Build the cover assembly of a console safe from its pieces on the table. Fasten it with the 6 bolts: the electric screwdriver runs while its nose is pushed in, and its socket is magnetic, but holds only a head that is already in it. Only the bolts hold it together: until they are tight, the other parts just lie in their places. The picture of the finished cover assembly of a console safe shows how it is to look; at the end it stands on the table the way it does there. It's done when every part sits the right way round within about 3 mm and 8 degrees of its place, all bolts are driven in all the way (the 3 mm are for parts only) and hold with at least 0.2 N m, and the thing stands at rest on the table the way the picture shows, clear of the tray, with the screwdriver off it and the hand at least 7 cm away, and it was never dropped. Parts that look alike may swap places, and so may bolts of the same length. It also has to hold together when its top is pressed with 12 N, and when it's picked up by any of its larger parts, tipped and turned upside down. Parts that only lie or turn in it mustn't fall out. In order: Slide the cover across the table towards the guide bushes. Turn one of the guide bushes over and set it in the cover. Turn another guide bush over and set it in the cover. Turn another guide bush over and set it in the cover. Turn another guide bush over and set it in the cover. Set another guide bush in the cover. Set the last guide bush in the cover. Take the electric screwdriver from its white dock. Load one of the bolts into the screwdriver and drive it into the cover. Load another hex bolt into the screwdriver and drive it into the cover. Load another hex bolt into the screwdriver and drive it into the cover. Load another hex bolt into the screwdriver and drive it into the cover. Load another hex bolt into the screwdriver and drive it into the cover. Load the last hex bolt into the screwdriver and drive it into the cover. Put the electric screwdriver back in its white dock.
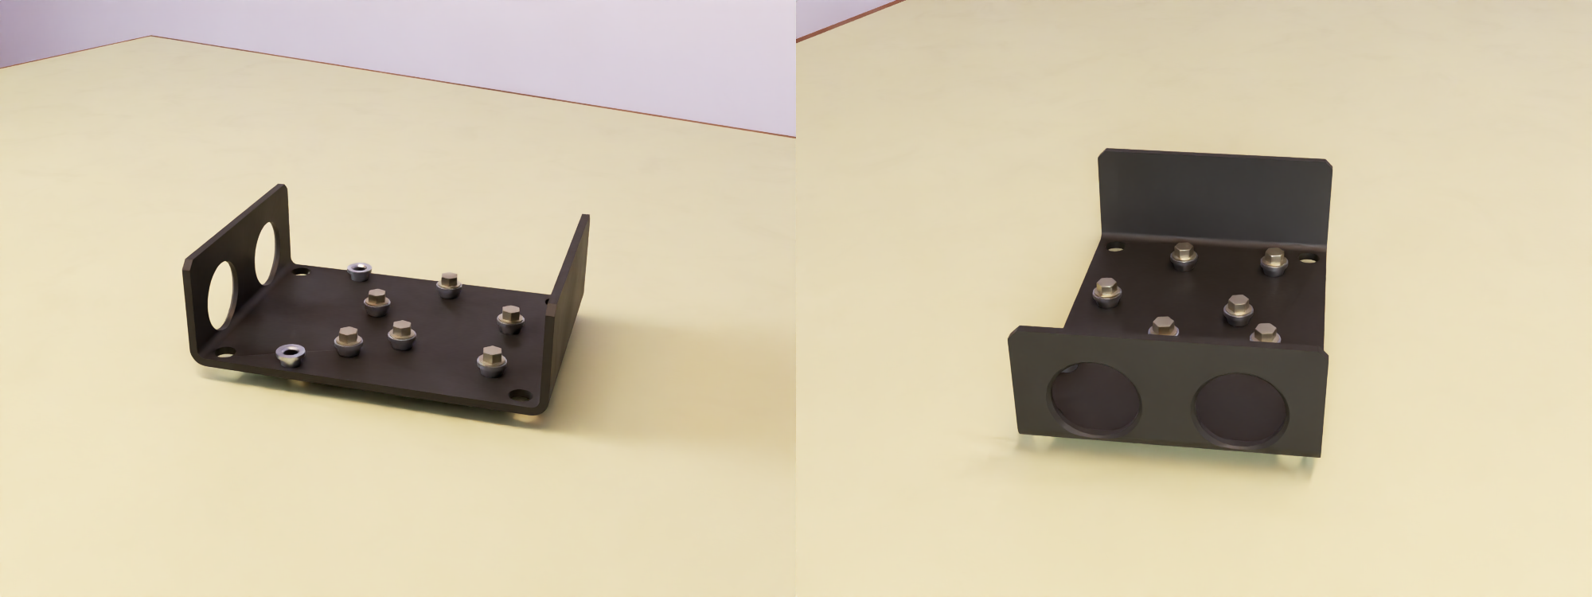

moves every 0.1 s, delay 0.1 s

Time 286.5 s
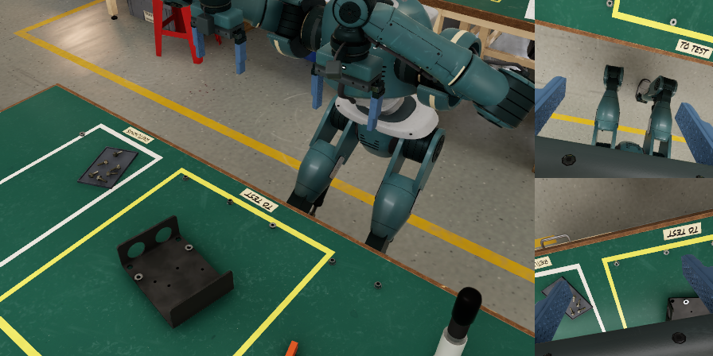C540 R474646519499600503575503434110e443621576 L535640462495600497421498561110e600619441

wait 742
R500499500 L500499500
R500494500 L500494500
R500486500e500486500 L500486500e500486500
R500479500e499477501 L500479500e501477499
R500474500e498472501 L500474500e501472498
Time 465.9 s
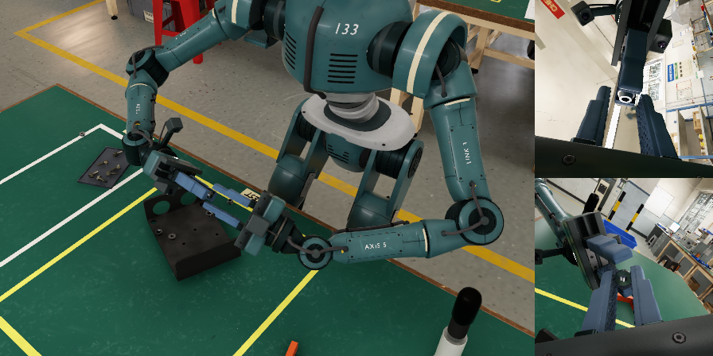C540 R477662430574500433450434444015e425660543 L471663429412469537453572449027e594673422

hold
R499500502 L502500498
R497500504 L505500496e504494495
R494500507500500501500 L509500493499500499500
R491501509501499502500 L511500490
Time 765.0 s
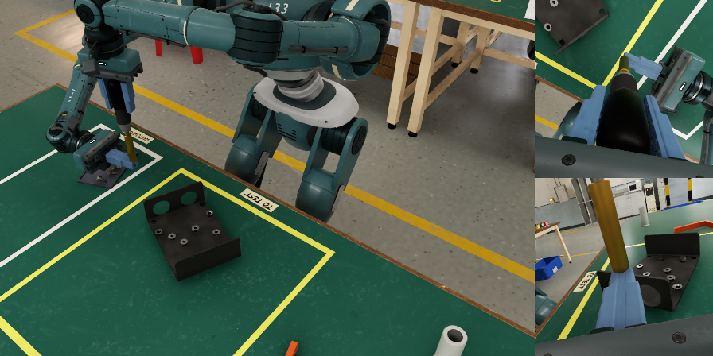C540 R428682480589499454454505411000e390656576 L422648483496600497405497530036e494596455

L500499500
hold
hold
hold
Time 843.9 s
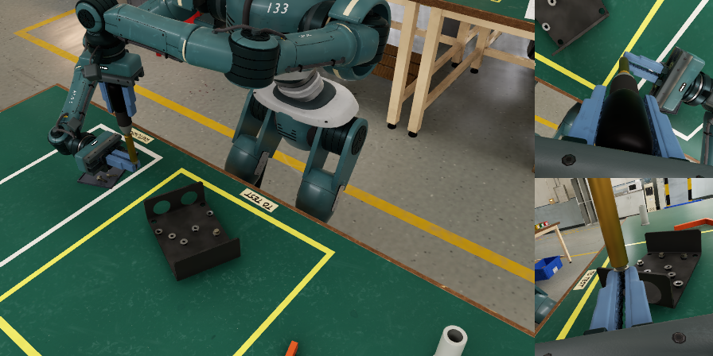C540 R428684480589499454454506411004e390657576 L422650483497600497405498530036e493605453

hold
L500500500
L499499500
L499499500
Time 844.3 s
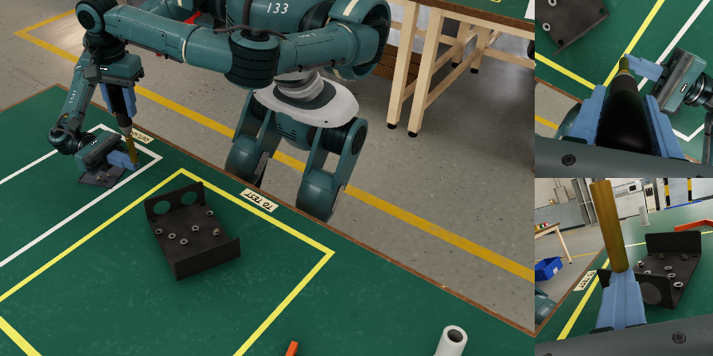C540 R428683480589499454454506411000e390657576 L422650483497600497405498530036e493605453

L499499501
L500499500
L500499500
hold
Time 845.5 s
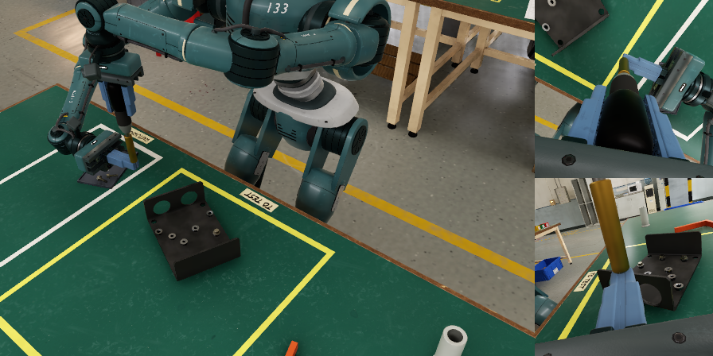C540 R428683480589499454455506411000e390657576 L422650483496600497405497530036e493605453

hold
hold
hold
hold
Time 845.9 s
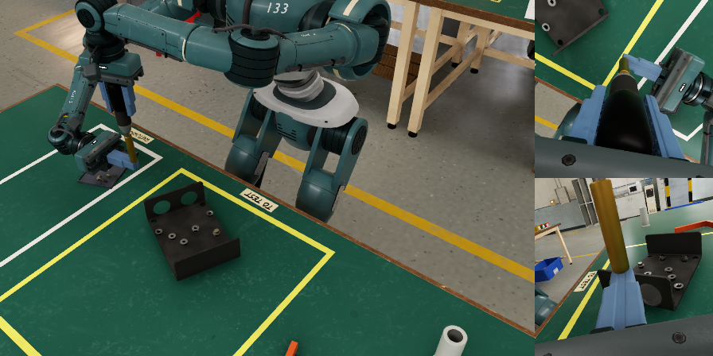C540 R428683480589498454455506411000e390657576 L422650483496600497405497530036e493605453

hold
hold
hold
hold
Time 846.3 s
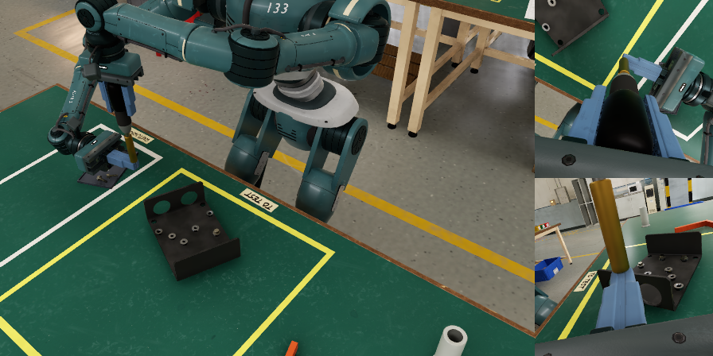C540 R428683480589498454455506411000e390657576 L422650483496600497405497530036e493605453

hold
hold
hold
hold
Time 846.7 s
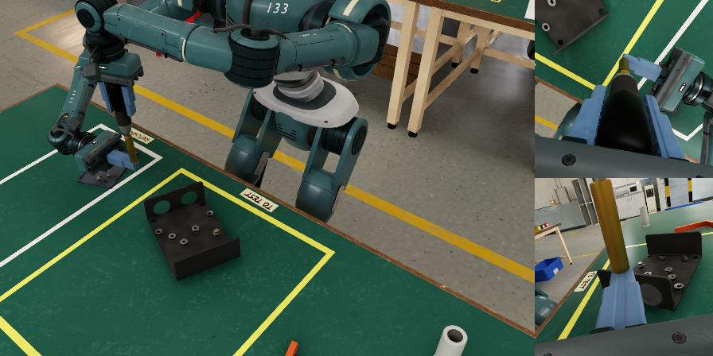C540 R428683480589498454455506411000e390657576 L422650483496600497405497530036e493605453

hold
hold
hold
hold
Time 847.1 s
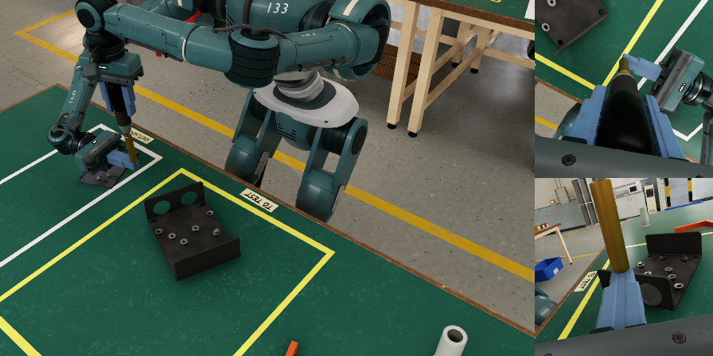C540 R428683480589498454455506411000e390657576 L422650483496600497405497530036e493605453

hold
hold
hold
hold
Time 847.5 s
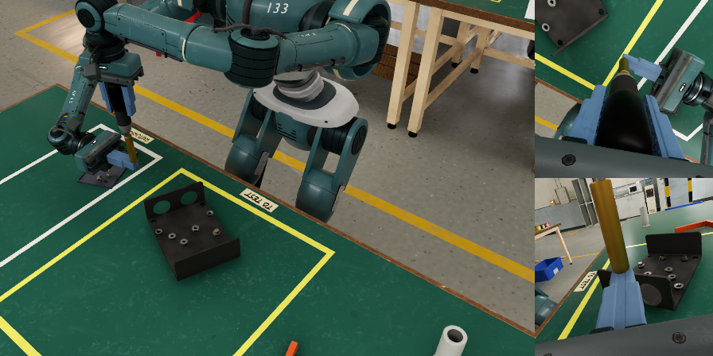C540 R428683480589498454455506411000e390657576 L422650483496600497405497530036e493605453

hold
hold
hold
hold
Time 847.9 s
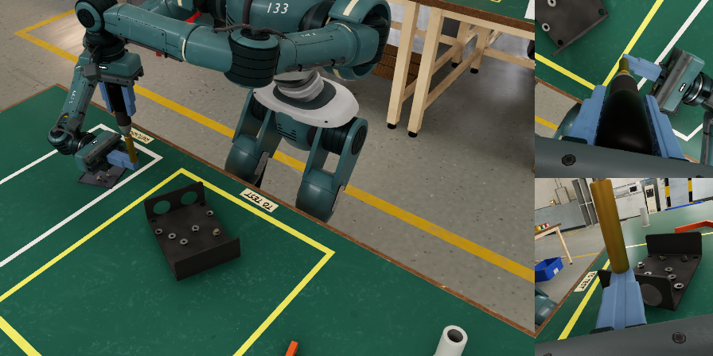C540 R428683480589498455455506411000e390657576 L422650483496600497405497530036e493605453

hold
hold
hold
hold
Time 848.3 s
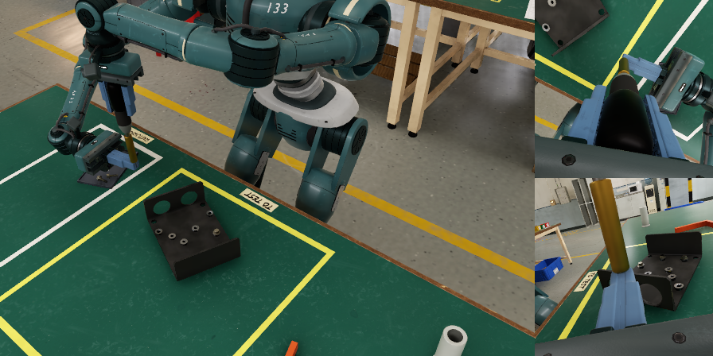C540 R428683480589498454455506411000e390657576 L422650483496600497405497530036e493605453

hold
hold
hold
hold
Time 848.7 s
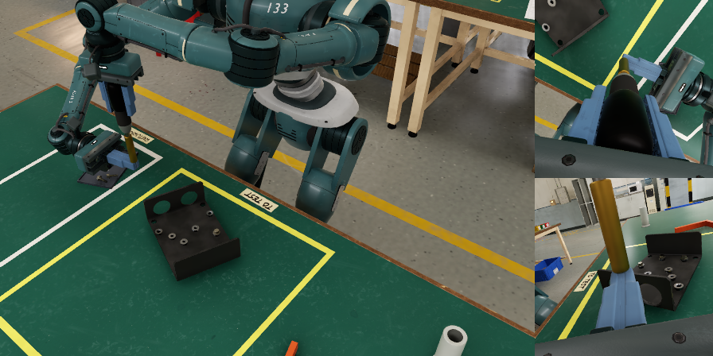C540 R428683480589498454455506411000e390657576 L422650483496600497405497530036e493605453

hold
hold
hold
hold
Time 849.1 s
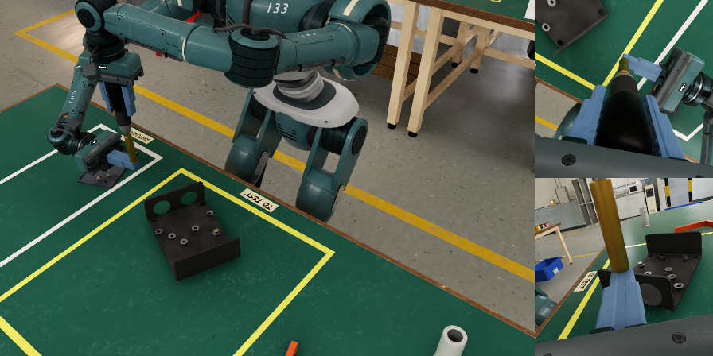C540 R428683480589498454455506411000e390657576 L422650483496600497405497530036e493605453

hold
hold
hold
hold
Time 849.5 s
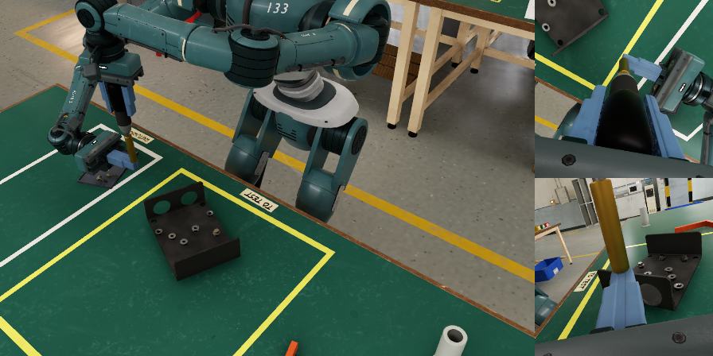C540 R428683480589498454455506411000e390657576 L422650483496600497405497530036e493605453

hold
hold
R500500500500500500524
hold
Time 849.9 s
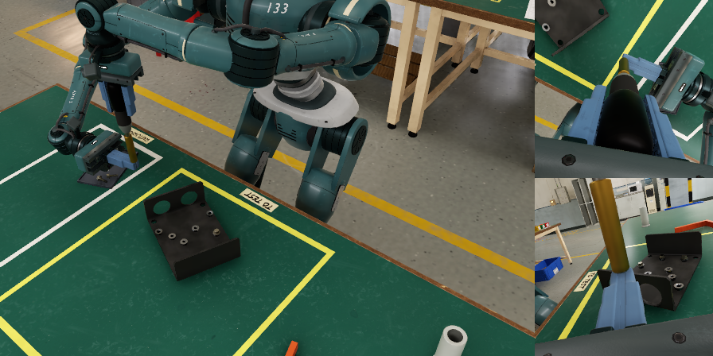C540 R428683480589498454455506411000e390657576 L422650483496600497405497530036e493605453

hold
hold
hold
hold
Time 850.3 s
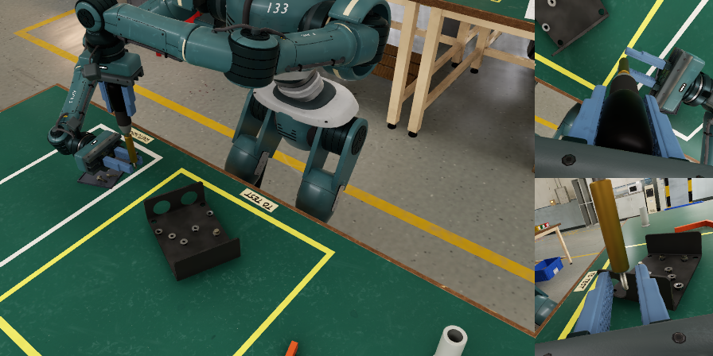C540 R428683480589498454455506411024e390657576 L422650483496600497405497530036e493605453

hold
L500496500
L500493500
L502488499
L504486496
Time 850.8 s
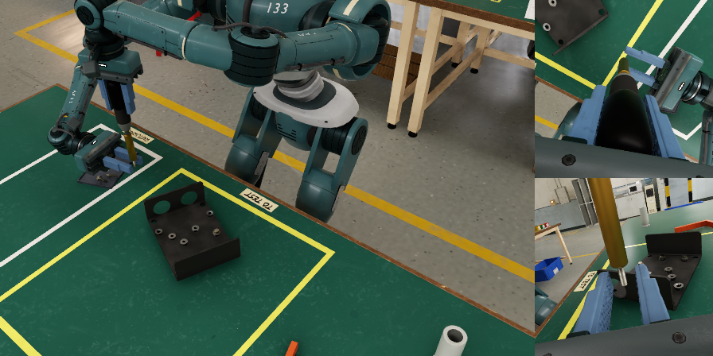C540 R428683480589498454455506411024e390657576 L422647483496600497405497530036e493603453

R500500501503500501500 L508487489
R499500502507500501506 L513490482
R497501503513501501500 L519495475
R495503505519502502500 L523501470
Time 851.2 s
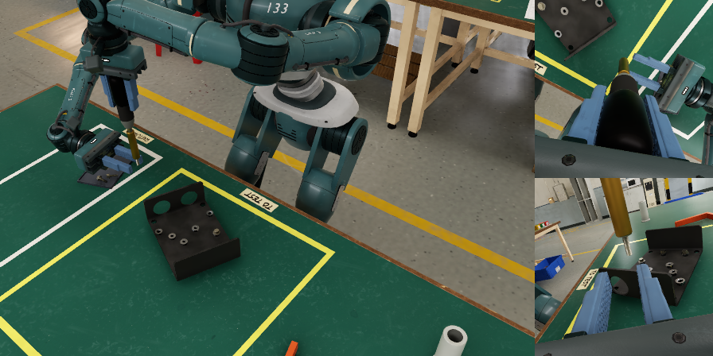C540 R428684481589504454454515412030e389654577 L428643476496600497405497530036e499602448

R494504506526504504500 L527505466
R493505508531505504500 L529506463
R492505509532507504500e490470507 L530507463
R491505510532509505500 L530507464499500500500e534504481
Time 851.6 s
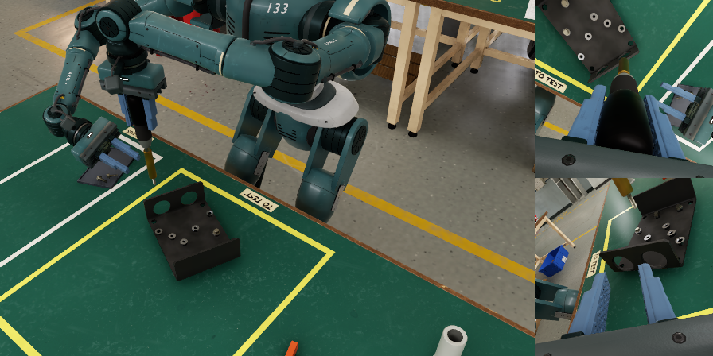C540 R425687483584529455446547430030e385644580 L440646460496600497405497530036e513605437

R490505510532511505500 L527510468
R490505510531513505500 L522513473
R490505510530515506500 L515519480
R490505511529516507500 L509523487
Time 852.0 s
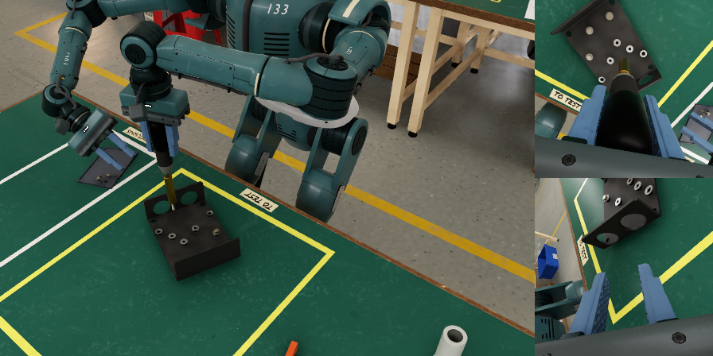C540 R420691486572557460431566469030e383633582 L450653448496600496405497530036e525609432

R489504511528518507500 L505526494
R489504510527520507500 L503528499
R490504510526521508500 L501523500
R490504511524522509500 L500516500
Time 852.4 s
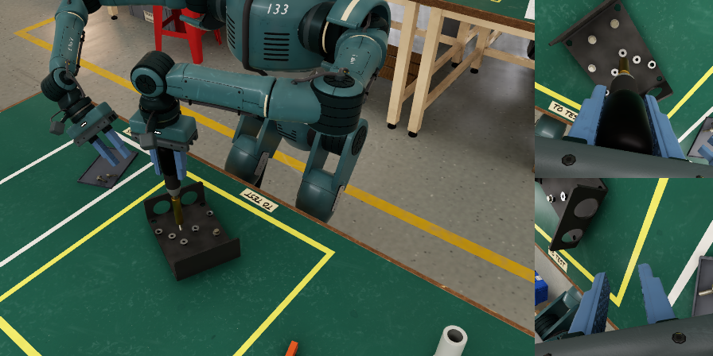C540 R414695491554579469422560517030e382624582 L451664447496600496405497531036e527614430

R489503511522524510500 L500509500
R489503511521525511500 L500505500
R489503510520526512500e500480488 L499502500
R489502510518527513500 L499501500
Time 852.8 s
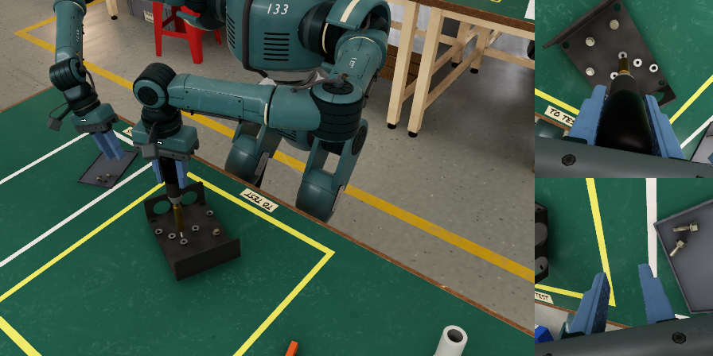C540 R408697496533592479427539556030e382618580 L451668447496600496405497530036e527616430

R489502510515526513500
R490503510513525513500 L500500500
R491507509511522512500
R493510508508517509500
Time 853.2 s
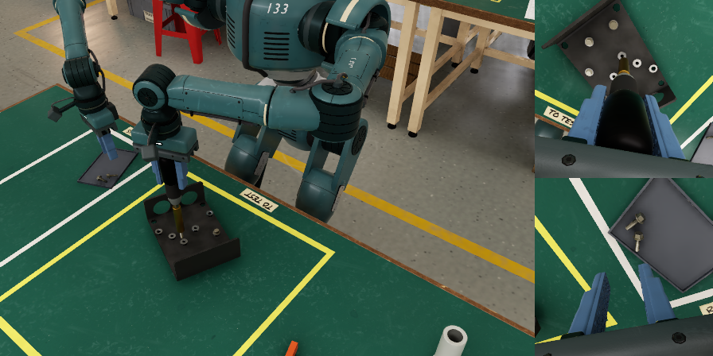C540 R401700502506600494452508587030e382611573 L451668446496600496405497530036e526616430

R496513505504510506500
R498515503502505503500
R500513501e499509496
R500509500500501500500
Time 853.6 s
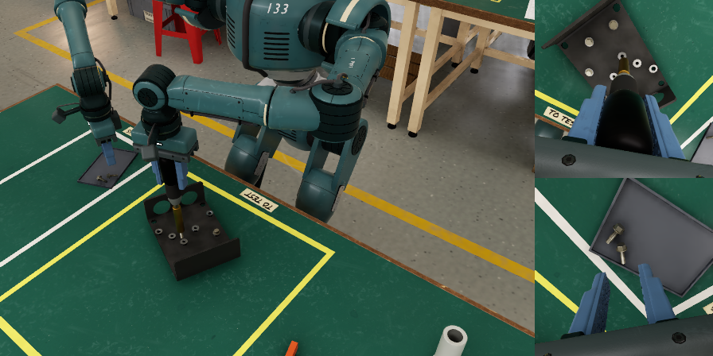C540 R399705503500600498461502592030e382613569 L451668446496600496405497530036e526616430

R500505500
hold
hold
hold
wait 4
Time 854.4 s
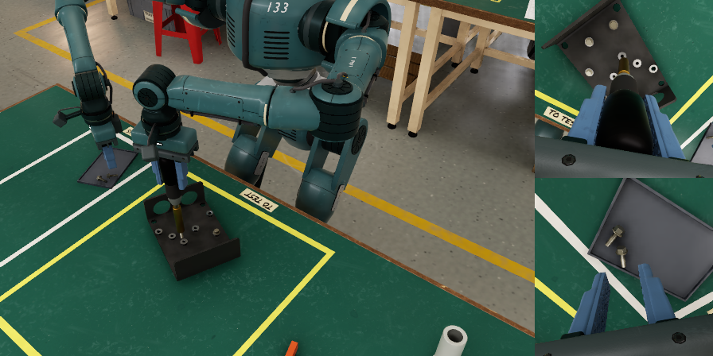C540 R399706503500600498461502592030e382614569 L451668446496600496405497530036e526616430

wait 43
L501500500
L501501500
L501502499
L501503499
L501504499
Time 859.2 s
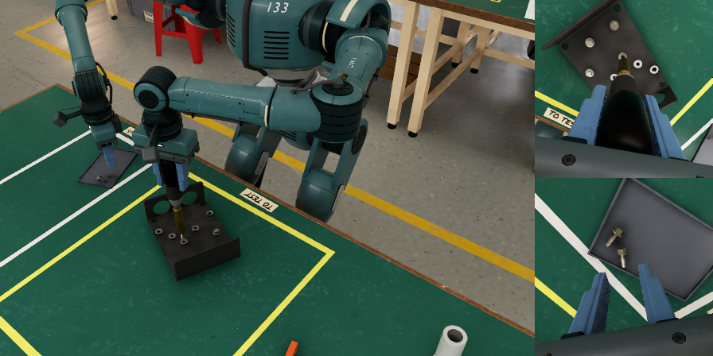C540 R399706503500600498461502592030e382614569 L451669446496600496405497530036e527616430

L501505500
L500505500
L500504500
L500503501
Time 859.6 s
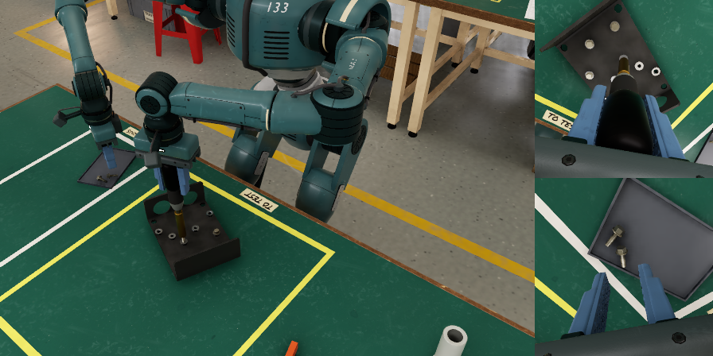C540 R399706503500600498461502592030e382614569 L452672446496600496405497530036e527617430

L500504501
L499504501
L499504500
L499504500
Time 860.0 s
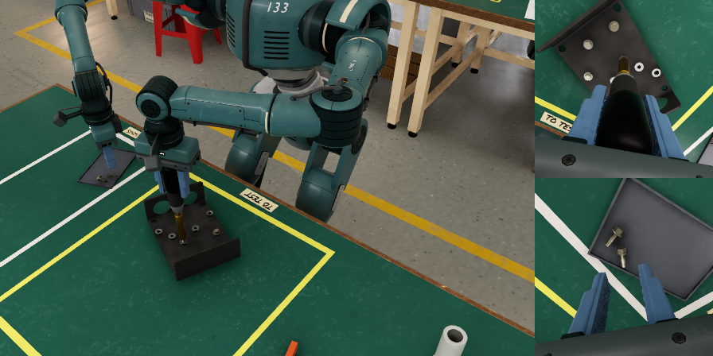C540 R399706503500600498461502592030e382614569 L451674446496600496405497530036e527619430

L500503500
L500502501
L500504500
hold
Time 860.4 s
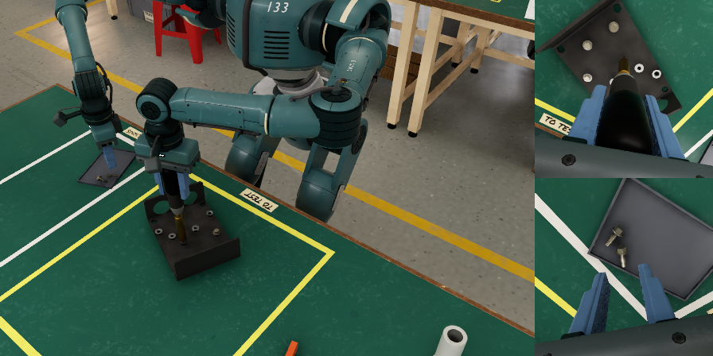C540 R399706503500600498461502592030e382614569 L451675446496600496405498530036e527619430

hold
L500503500
hold
hold
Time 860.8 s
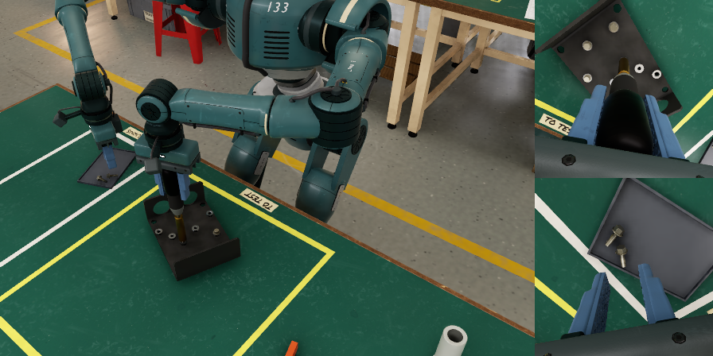C540 R399706503500600498461502592030e382614569 L451675446496600496405498530036e527619430

hold
hold
hold
hold
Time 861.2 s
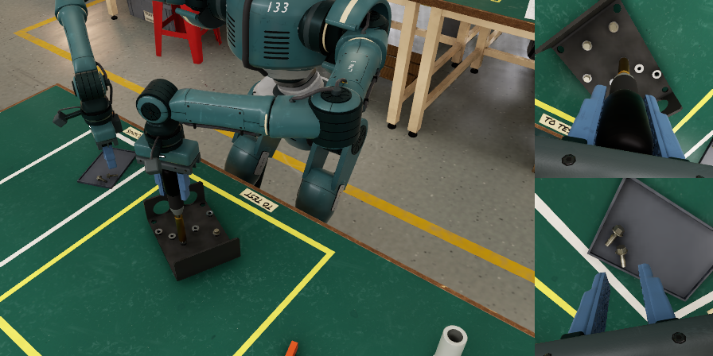C540 R399706503500600498461502592030e382614569 L451675446496600496405497530036e527619430

hold
hold
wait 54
L500504500
L500505500
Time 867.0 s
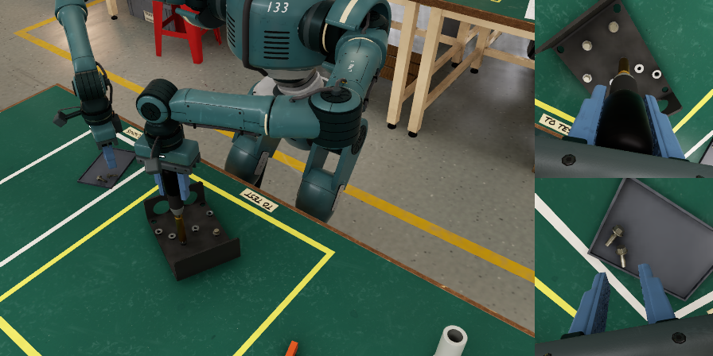C540 R399706503500600498461502592030e382614569 L451675446496600496405497530036e527619430

L500505500
L500505500
hold
hold
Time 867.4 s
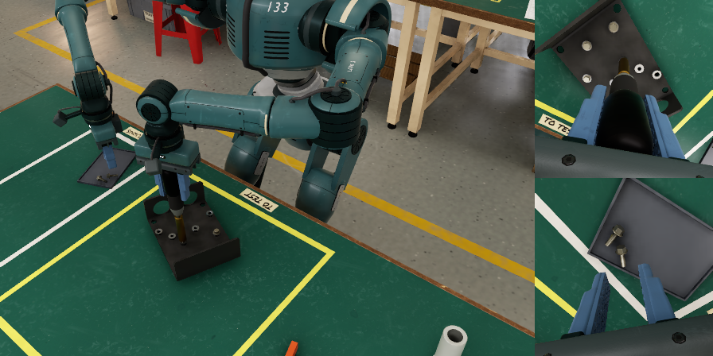C540 R399706503500600498461502592030e382614569 L451675446496600496405498530036e527619430

hold
hold
L500504500
R500500500500500500480 L500505500
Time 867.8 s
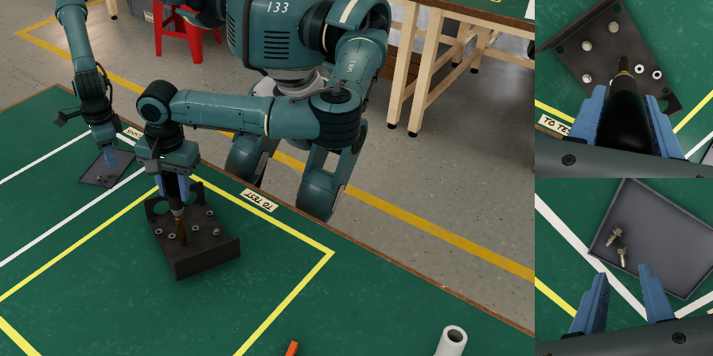C540 R399706503500600498461502592030e382614569 L451676446496600496405498530036e527620430

R500502500
R500505500 L500505500
R501509500 L500505500
R500512500 L500505500
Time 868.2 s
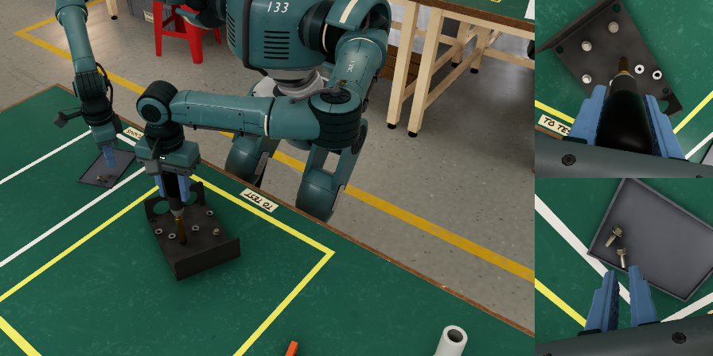C540 R399708503500600498461502592010e382615569 L451676446496600496405498530036e527620430

R500514500 L500505500
R500514499 L500506500
R500512499500501500500
R500510499
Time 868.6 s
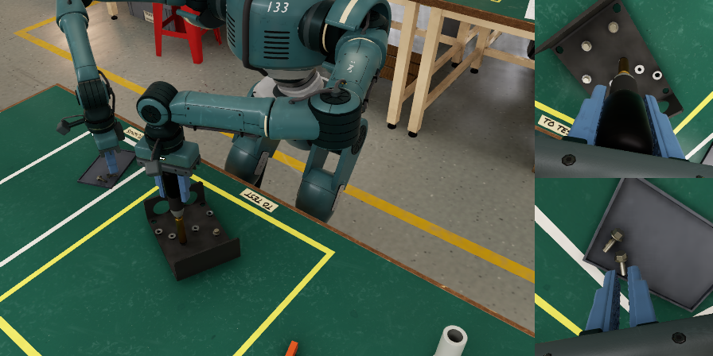C540 R399713503500600498461502592010e382618567 L451676446496600496405498530036e526620430

R500507499 L500505500
R501505499 L500506500
hold
R500502500
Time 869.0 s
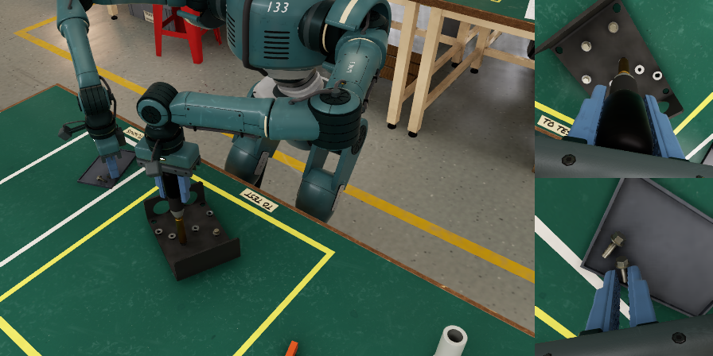C540 R400716503500600498462502593010e382619566 L451677446496600496405498530036e526620430

L500505500
L500506500
R500501499500500500490
hold
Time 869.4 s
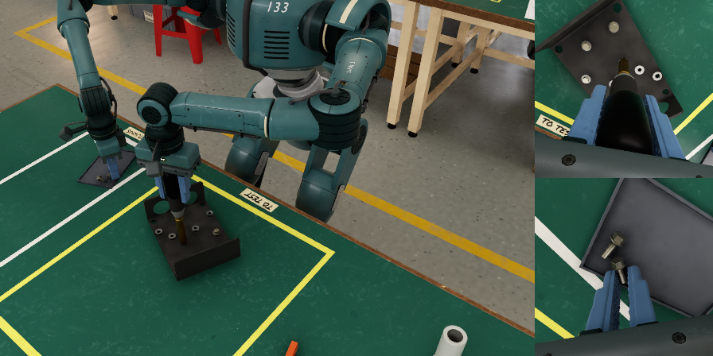C540 R400717503500600498462502593009e382619566 L451677446496600496405498530036e526620430

R500500500
hold
L500506500
hold
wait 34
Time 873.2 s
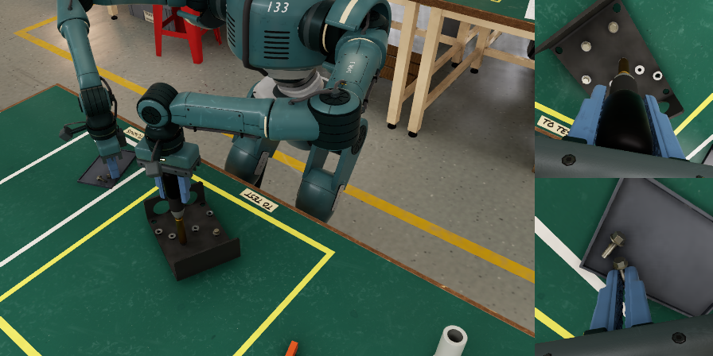C540 R400717503500600498462502593005e382619566 L451677446496600496405498530036e526620430

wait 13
R499500501
R498499502
R498498505
R498498507
R497499509
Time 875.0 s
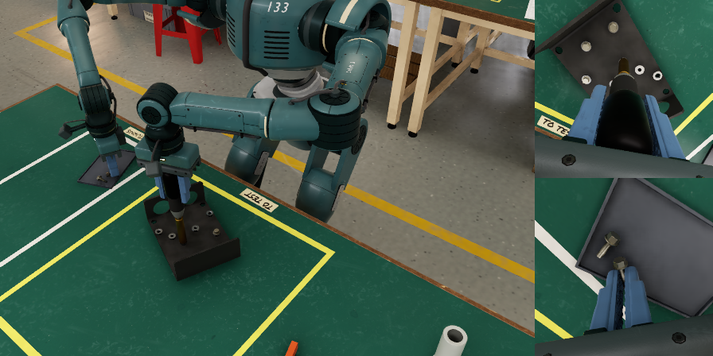C540 R399716505500600498462502593005e382619568 L451677446496600496405498530036e526620430

R496500509
R497502508
R498502505e500506508
R498502503
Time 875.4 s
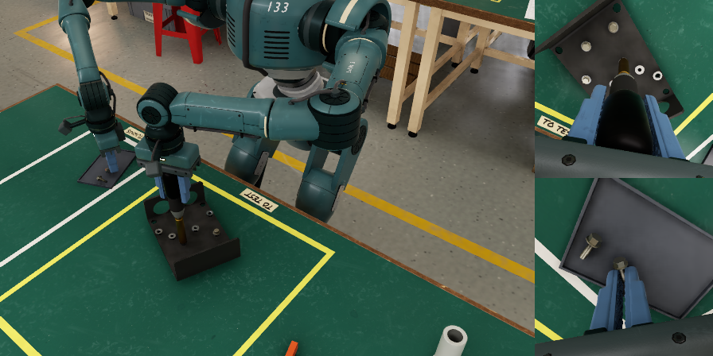C540 R398716509500600498462502593005e381620572 L451677446496600496405498530036e526621430

R498501502501500500500e500507505
Le501500500
R500501500500500500514
R500500499500500500506
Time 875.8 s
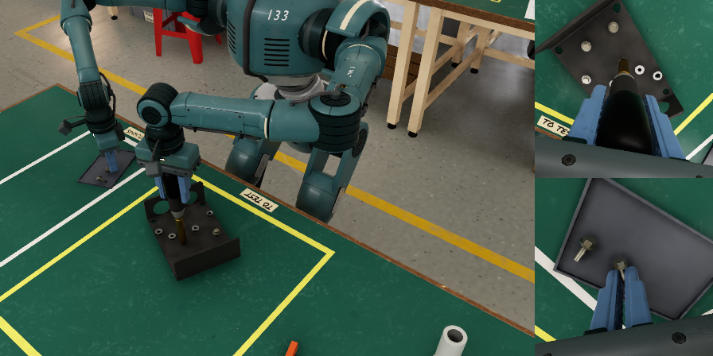C540 R397716509499600498462502593010e381622574 L451677446496600496405498530036e526621430

hold
hold
hold
R499498500
R499495499499500501519
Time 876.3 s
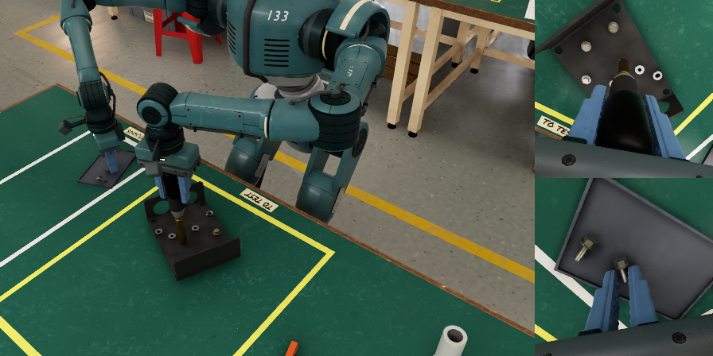C540 R398716509499600498462501593011e381622574 L451677446496600496405498530036e526621430

R500490499498500504500
R501487500497500506500
R502485501496500508500
R501485501496500510500
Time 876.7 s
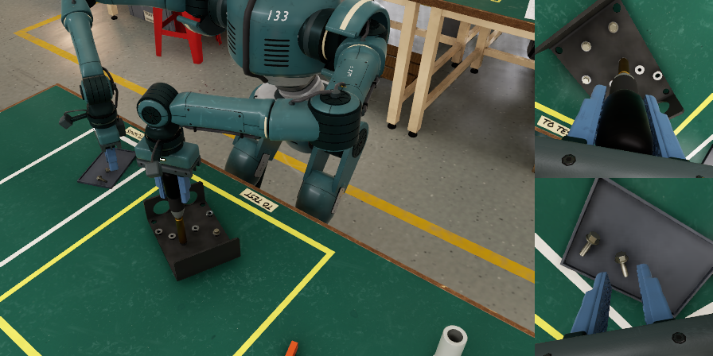C540 R398711509493600495462502592030e382620577 L451677446496600496405498530036e526621430

R501489502496500509500
R501493501497500506500
R501496501499500503500
R500499500e499496498
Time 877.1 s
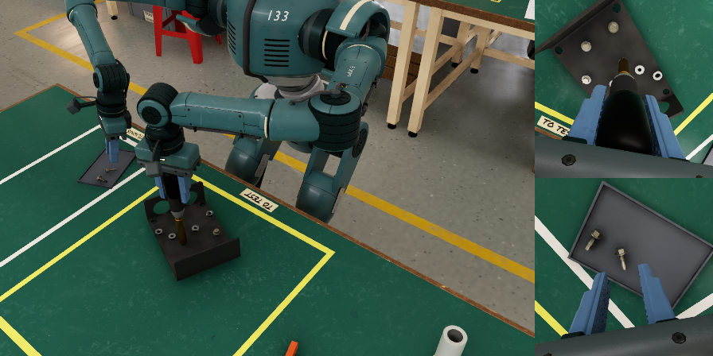C540 R398706510481598489462503592030e382618578 L451677446496600496405498530036e526621430

R500501499500500500500 Le501503499
hold
hold
R499500500
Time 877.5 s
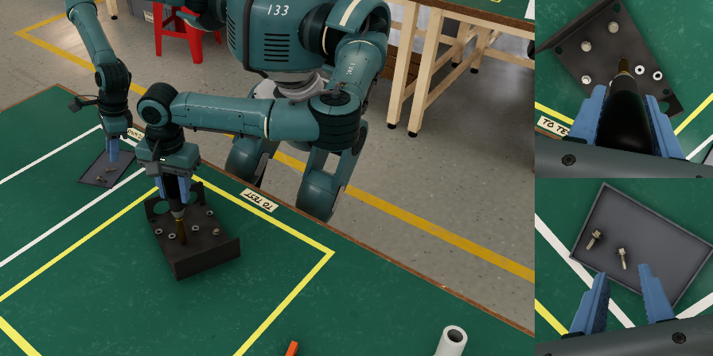C540 R398706509481598489462503592030e382617577 L451677446496600495405498530036e526621430

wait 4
L500507500
hold
L500506500
hold
hold
hold
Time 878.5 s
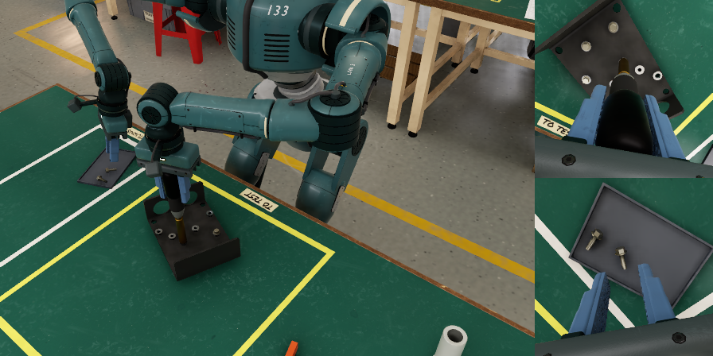C540 R398706510481598489462503592030e382617578 L451677446496600495405498530036e526621430

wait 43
R500501499500500500480
R499503500
R499506500
R498509500
R497512499500501500500
